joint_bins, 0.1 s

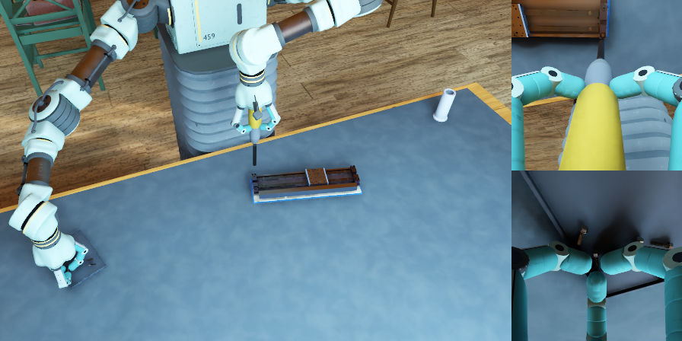R joints 56 52 -53 47 -142 100 83, 522 -567 3, 0 0 -100, 56 83 0, 11, tips 0 -14 129, 11 6 130, -12 6 130. L joints 111 8 -106 107 -100 89 -8, 408 -20 218, 1 4 -100, 27 -96 -4, 25, tips 0 21 131, 17 -10 132, -17 -10 131. Torso joints 344. Base. Camera 1218 -331 986, -63 24 -73, 36 93 0

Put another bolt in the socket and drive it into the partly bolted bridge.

128 127 128 127 128 127 127 36 128 128 128 128 128 128 128 128 128 128 128 128 128 128 128 128 18 128 128 128 128 128 128 128 128 128 128 128 128 128
